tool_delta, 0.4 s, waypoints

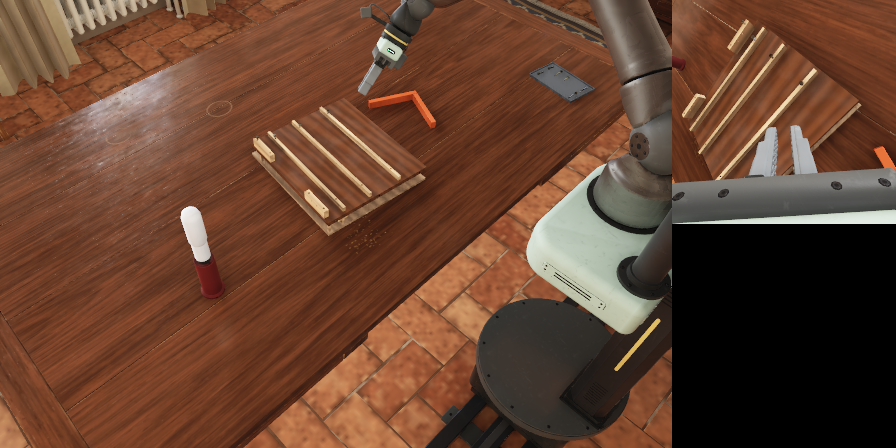R 64 835 1099, -52 77 -37, 1 44 90, 14. Base. Camera 963, 0 77 63, 100 0 0

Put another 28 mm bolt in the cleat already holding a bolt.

R446530454503501534500 B500501500
